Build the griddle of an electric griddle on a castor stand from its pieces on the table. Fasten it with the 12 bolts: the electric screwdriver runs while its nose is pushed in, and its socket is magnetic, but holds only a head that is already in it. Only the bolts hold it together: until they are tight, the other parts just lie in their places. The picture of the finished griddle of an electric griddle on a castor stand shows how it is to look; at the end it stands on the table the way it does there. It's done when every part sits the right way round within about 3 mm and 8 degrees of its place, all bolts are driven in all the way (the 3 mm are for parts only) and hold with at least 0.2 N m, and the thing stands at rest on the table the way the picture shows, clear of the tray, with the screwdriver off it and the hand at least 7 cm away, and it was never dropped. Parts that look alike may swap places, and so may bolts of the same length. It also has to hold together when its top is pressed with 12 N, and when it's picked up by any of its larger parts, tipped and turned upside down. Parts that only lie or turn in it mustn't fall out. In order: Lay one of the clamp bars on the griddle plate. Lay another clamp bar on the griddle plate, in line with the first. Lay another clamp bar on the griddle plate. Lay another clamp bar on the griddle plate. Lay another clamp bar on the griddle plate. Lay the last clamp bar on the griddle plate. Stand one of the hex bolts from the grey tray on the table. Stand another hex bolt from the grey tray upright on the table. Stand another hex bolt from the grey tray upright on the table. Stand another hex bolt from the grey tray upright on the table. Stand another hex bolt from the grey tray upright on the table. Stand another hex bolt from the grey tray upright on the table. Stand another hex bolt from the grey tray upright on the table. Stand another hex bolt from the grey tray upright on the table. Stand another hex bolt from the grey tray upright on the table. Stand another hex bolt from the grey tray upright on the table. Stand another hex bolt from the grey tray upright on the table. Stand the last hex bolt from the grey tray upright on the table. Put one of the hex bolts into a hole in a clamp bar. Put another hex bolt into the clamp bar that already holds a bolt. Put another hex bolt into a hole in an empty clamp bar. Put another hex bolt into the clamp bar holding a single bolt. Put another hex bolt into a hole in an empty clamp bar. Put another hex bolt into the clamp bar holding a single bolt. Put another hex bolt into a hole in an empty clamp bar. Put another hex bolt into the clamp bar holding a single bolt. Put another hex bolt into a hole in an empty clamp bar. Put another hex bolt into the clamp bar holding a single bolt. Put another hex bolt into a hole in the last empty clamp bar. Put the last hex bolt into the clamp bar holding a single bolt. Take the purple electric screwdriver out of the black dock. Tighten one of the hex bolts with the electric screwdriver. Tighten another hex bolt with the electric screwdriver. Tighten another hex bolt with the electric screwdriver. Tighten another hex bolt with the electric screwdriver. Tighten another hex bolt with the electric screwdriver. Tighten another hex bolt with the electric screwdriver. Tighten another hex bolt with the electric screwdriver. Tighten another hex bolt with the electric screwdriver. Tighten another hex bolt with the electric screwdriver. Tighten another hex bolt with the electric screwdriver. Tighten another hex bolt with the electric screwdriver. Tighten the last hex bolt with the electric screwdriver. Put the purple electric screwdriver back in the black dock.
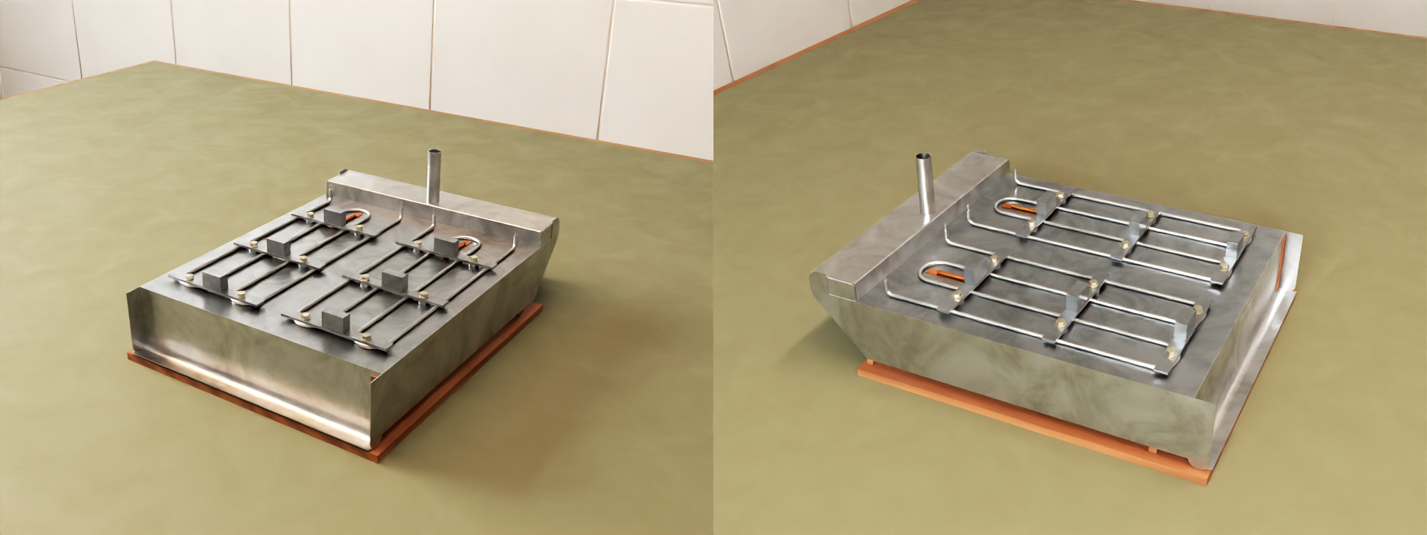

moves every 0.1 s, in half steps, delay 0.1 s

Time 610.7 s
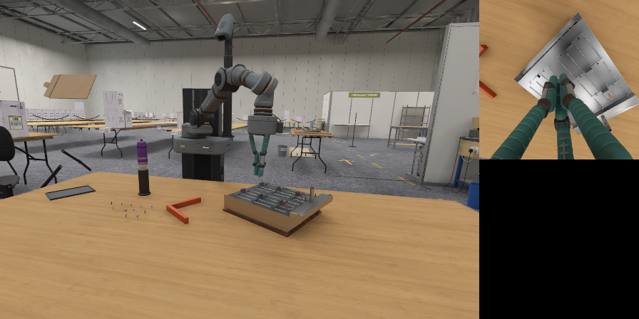C511 R519551448498600500567501575006e488467496

B501541500
B501551500
B500555500
R500498500 B500552500
